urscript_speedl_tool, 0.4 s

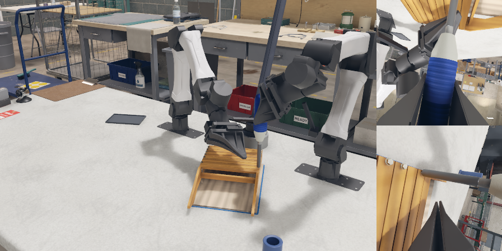R 150 515 1019, 18 51 -84, 28 -85 -45, 3. L 188 400 1005, -77 48 42, -46 4 -89, 37. Camera 618, -1 38 92, 100 2 0

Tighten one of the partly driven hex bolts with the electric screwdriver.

speedl(in_tool([0.000, 0.000, 0.000, 0.00, 0.00, 0.00]), a=5) # right
rq_move(247) # right
speedl(in_tool([0.003, 0.004, 0.003, 0.01, 0.01, -0.02]), a=5) # left
rq_move(163) # left
